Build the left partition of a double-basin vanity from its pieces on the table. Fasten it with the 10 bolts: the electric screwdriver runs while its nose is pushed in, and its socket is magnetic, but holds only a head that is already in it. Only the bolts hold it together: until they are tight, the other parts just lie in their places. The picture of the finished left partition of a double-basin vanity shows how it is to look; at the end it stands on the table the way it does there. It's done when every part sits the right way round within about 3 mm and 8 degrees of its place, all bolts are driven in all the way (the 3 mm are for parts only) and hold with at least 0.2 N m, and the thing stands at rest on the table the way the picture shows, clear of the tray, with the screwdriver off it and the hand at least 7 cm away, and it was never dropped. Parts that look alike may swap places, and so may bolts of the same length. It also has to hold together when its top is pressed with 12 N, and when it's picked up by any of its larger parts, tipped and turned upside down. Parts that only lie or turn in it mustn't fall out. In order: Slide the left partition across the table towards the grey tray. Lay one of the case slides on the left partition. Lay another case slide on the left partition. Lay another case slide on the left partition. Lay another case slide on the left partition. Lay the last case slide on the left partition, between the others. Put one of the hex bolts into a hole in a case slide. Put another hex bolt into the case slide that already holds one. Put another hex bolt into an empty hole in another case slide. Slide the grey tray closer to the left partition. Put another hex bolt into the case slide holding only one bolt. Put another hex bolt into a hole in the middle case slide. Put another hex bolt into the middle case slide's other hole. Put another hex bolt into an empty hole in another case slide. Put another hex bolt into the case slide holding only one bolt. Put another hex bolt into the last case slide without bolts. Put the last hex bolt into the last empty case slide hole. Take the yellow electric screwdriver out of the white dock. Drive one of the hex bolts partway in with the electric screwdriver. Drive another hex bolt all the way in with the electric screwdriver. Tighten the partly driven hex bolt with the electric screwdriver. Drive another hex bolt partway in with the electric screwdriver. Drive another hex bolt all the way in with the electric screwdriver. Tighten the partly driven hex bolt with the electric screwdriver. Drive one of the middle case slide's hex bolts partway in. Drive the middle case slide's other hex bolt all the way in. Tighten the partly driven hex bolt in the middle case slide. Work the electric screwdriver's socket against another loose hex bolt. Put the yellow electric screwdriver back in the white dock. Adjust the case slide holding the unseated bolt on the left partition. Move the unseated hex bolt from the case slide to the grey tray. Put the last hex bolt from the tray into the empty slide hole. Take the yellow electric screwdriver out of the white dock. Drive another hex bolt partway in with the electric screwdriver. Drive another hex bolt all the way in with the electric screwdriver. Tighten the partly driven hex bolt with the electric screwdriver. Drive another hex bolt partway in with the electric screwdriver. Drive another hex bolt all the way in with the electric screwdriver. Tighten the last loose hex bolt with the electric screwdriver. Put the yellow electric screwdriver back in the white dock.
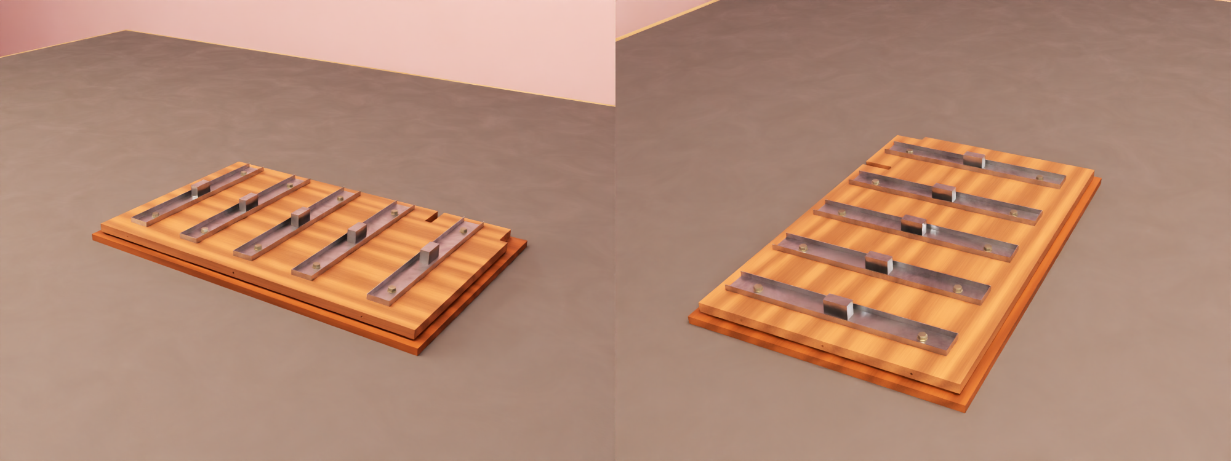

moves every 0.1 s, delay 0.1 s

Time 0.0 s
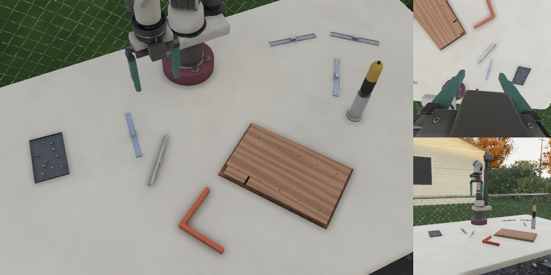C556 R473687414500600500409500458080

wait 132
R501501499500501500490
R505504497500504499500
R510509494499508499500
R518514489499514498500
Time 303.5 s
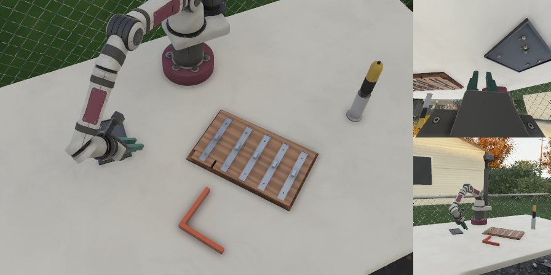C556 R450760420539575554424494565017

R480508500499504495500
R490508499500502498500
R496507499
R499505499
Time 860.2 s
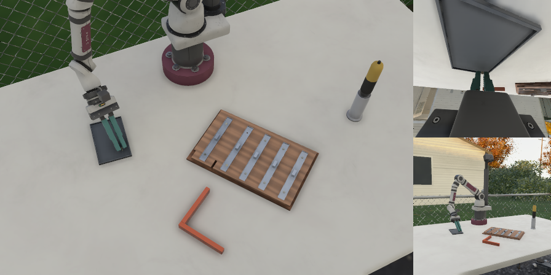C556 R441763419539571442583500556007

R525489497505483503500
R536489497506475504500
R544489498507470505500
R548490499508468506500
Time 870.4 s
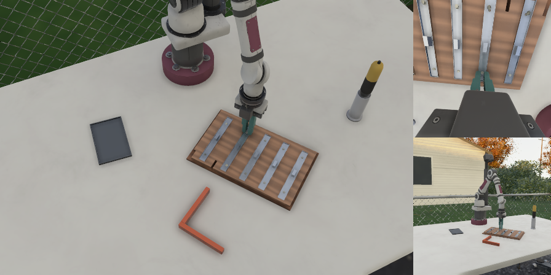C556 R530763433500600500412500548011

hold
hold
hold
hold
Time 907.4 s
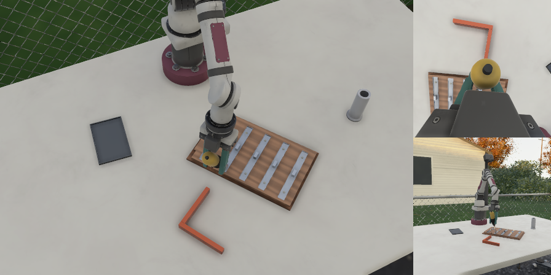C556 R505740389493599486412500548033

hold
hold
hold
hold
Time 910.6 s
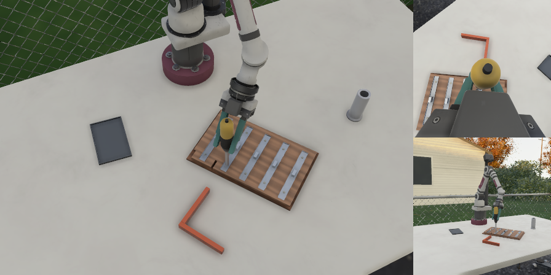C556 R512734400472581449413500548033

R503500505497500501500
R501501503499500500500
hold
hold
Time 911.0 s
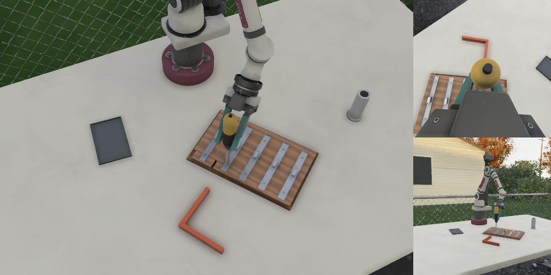C556 R513734402470578446413500548033

hold
hold
hold
hold
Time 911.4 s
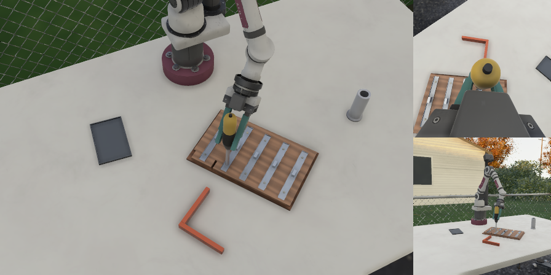C556 R513734402470578446413500549033

hold
hold
hold
hold
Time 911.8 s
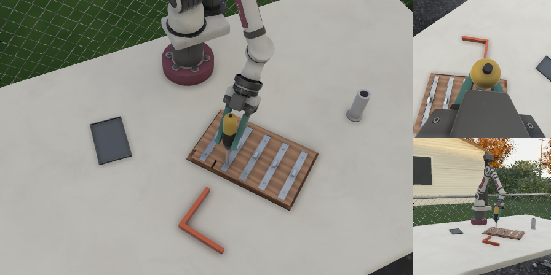C556 R513734402470578446413500549033

hold
hold
hold
hold
hold
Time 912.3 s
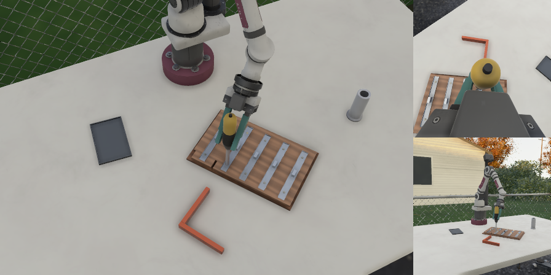C556 R513734402470578446413500549033

hold
hold
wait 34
R500503501
R500504501
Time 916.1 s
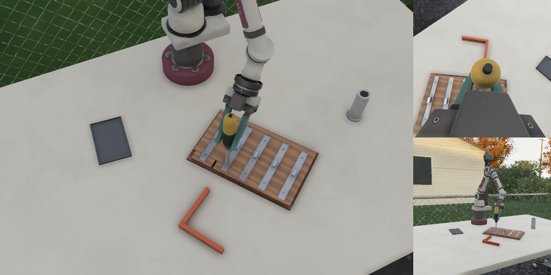C556 R513734402470578446413500549033

R500504500
R500504500501500499500
hold
hold
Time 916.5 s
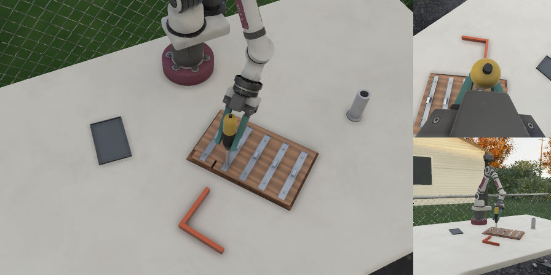C556 R513734402470578445413500548033

hold
R500503500
hold
hold
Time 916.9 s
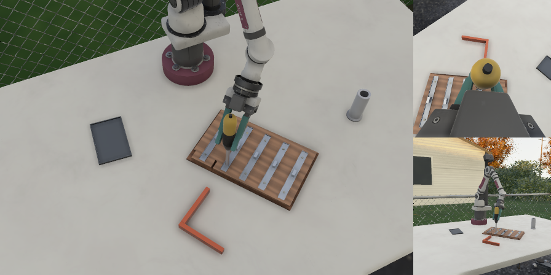C556 R513734402470578445413500548033

hold
R500501500501499499500
R501499500501498499500
R501497500501497499500
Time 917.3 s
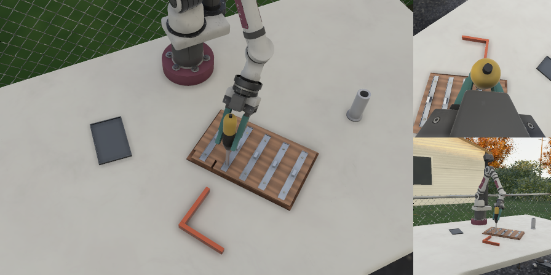C556 R513734402471578445412500548033

R500497500501497499500
R500497500
hold
R500497500
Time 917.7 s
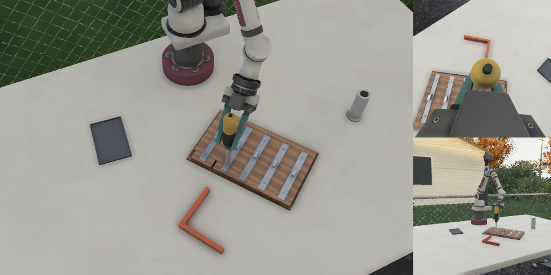C556 R513733402473579445411500545033

hold
R500497500
R500496500
R500494500
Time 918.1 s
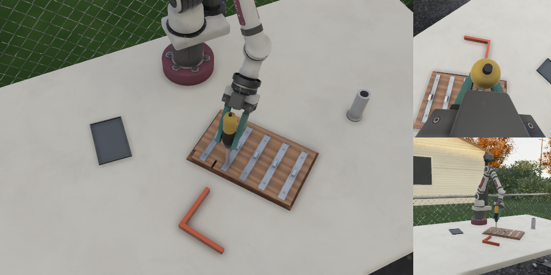C556 R513732401473579445411500545033

R500491500
R501489501
R502489504
R502491505
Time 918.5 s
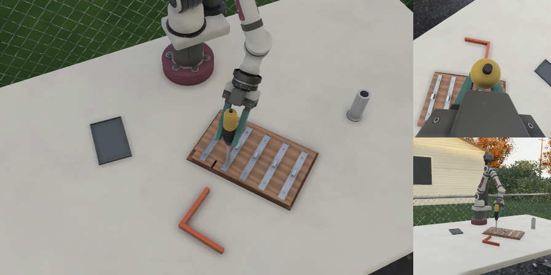C556 R513728402473579445411500545033

hold
hold
hold
hold
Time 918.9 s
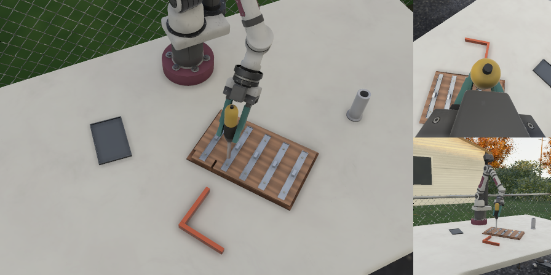C556 R513727403473579445411500545033

hold
hold
hold
hold
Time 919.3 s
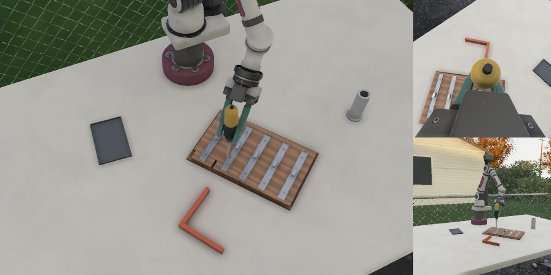C556 R513727403473579445411500545033

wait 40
R500499501
R502498505
R505498510
R510498517501501500500
R515497524501502500500
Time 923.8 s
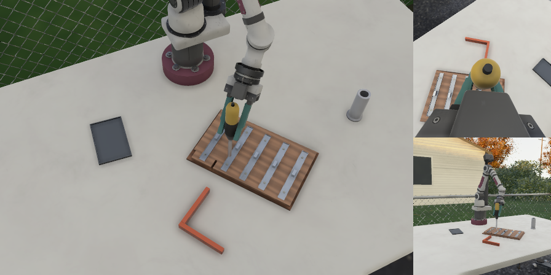C556 R514727405473579445411500545033

R519499532
R520503537501502500500
R519506535501502500500
R517507530501502500500
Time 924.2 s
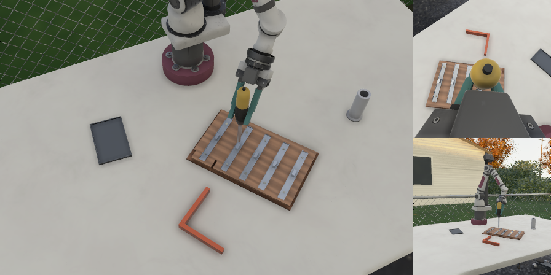C556 R522727418471579446412500547033

R513506522
R508504514501501500500
R503502507
hold
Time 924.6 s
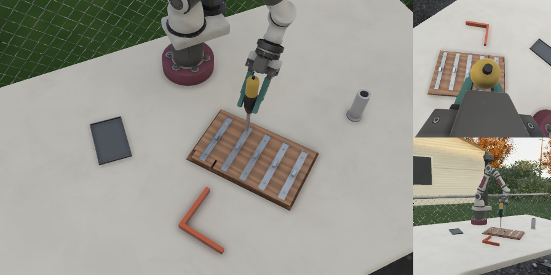C556 R528729428470579447413500549033

hold
hold
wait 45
R501501501
R501504501
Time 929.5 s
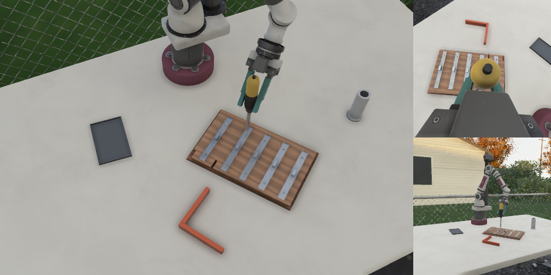C556 R527729428470579447413500549033

R501506500
R501506500
R500505500
R500503500
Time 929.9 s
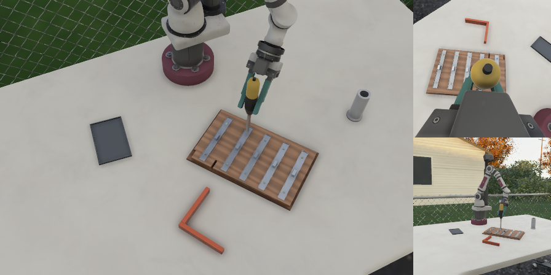C556 R528732429470579447413499549033

R500502500
R500501500
R499500500
R499500499
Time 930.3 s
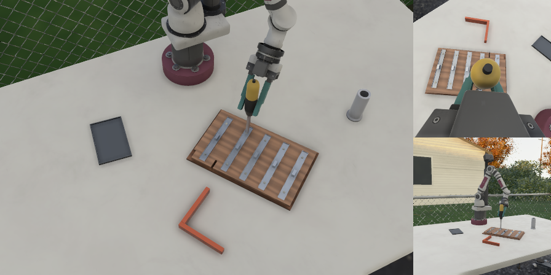C556 R528733428470579447413499549033

hold
R501499498
R500499497
R498500496504500498500
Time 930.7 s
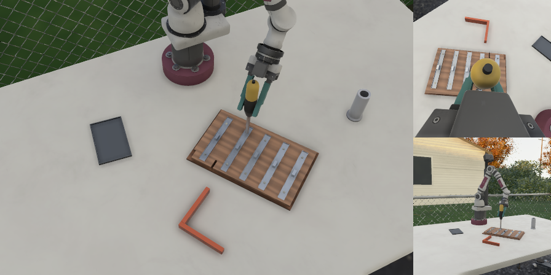C556 R528733428470579447413499549033

R496501494507500496500
R496501492507500495500
R496501492507500495500
R495502492508500495500
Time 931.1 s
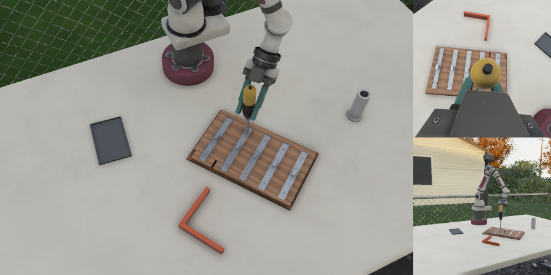C556 R526734425474586455413500549033

R495503492508500496500
R496502492507500496500
R496503493507500495500
R496503493507500495500
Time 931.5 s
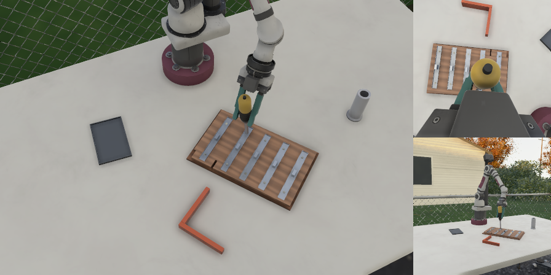C556 R524736422480591465413499549033

R496503493508500496500
R496504493507500496500
R496504493507500496500
R496504494506500496500
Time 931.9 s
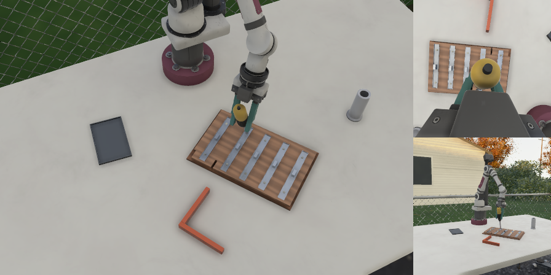C556 R522738419486596476413500549033

R497504495505500496500
R498503496504500497500
R498502497503500498500
R499501499502500499500
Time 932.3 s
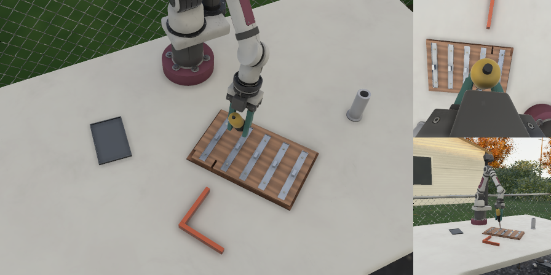C556 R521740416492599485413500549033

hold
hold
hold
hold
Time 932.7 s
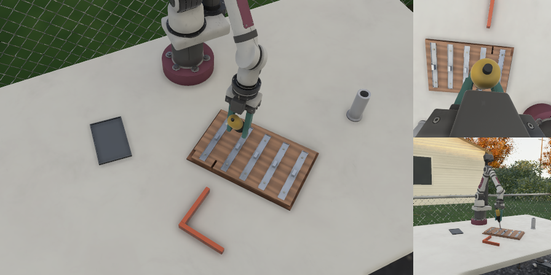C556 R521740416493599487413500549033

hold
hold
hold
hold
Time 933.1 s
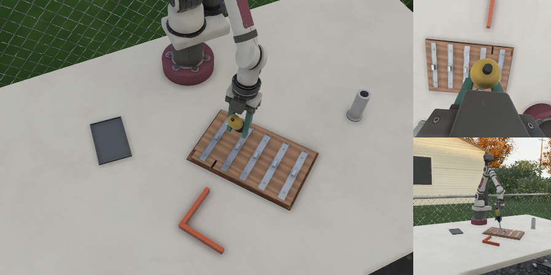C556 R521740416492599487413500549033

hold
hold
hold
hold
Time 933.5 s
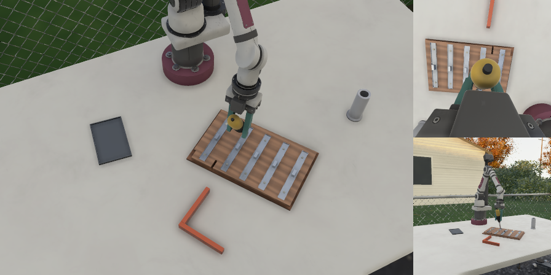C556 R521740416492599487413500549033

hold
hold
hold
hold
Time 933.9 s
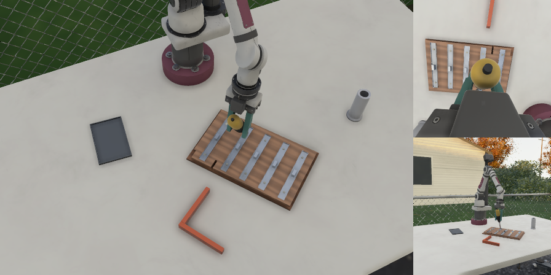C556 R521740416492599487413500549033

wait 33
R501499501499500501500
R502498503498500502500
R503497505496500502500
R504496506495500503500
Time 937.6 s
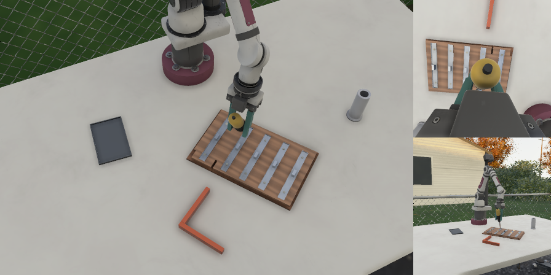C556 R521740417490598484413500549033

R504496507494500503500
R504496508493500504500
R505496508493500504500
R505497508493500504500
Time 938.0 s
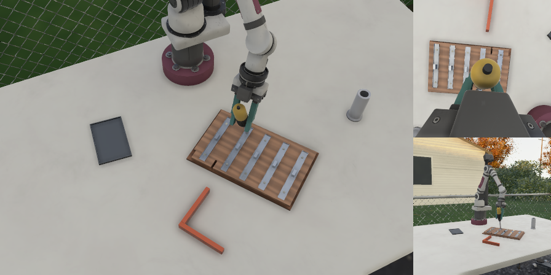C556 R523737420485595473413500549033

R505497508493500504500
R505497508493500504500
R505498509493500504500
R505498509493500504500
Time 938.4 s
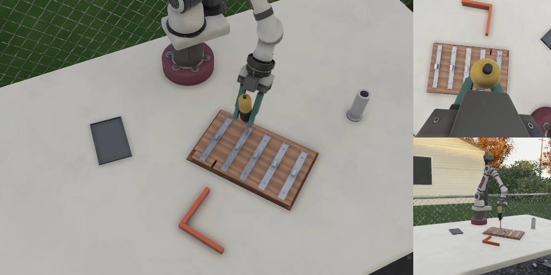C556 R525736423478590462413500549033

R505499509493500504500
R504499508494500504500
R504499508494500503500
R504500507495500503500
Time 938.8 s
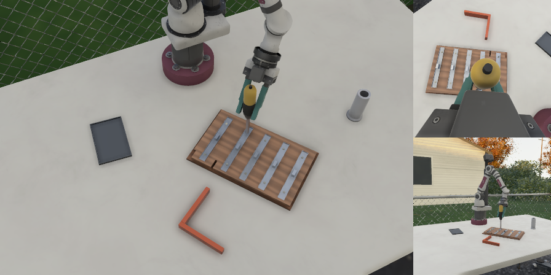C556 R527734427472582451413500549033

R503501506496501503500
R502501504497501501500
R501501502499500500500
R501501501
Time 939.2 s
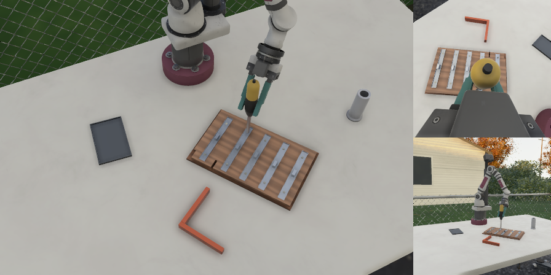C556 R528734429469578446413500549033

hold
hold
hold
hold
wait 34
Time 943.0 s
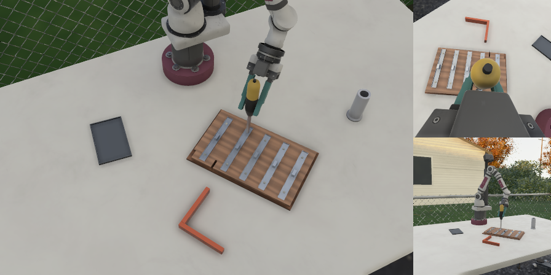C556 R528734429469578446413500549033

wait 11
R500502500
R500503500
R500504500
R500504500
R500504500
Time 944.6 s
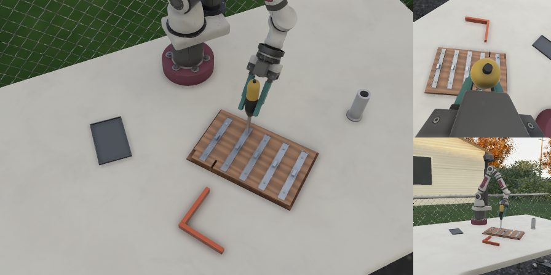C556 R528734429469578446413500549033

hold
hold
R500504500
hold
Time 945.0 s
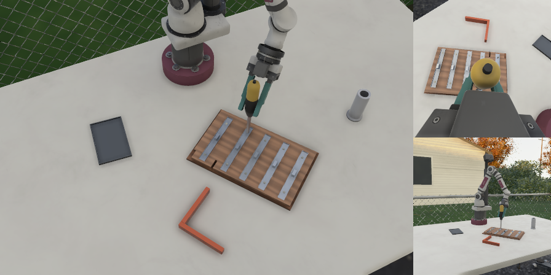C556 R528735429469578446413500549033

hold
R500505500
hold
hold
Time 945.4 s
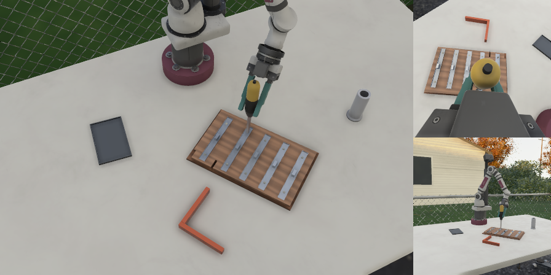C556 R528735429469578446413500549033

hold
hold
hold
hold
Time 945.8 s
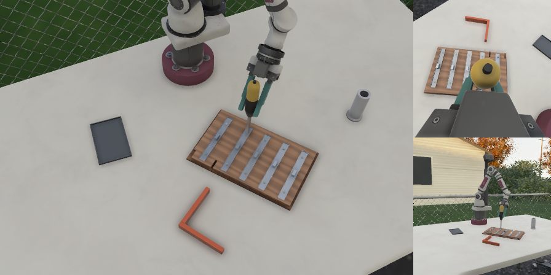C556 R528735429469578446413500549033

hold
hold
hold
hold
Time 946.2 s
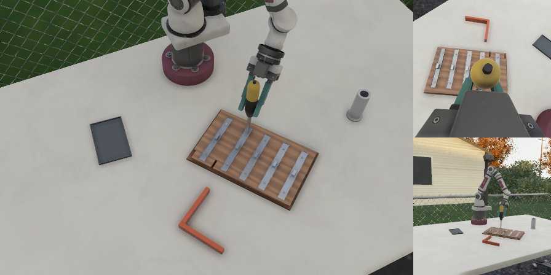C556 R528735429469578446413500549033

hold
hold
hold
hold
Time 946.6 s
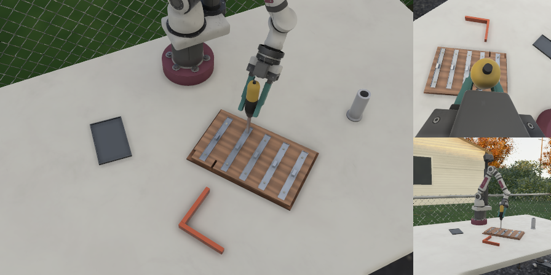C556 R528735429469578446413500549033

hold
hold
hold
hold
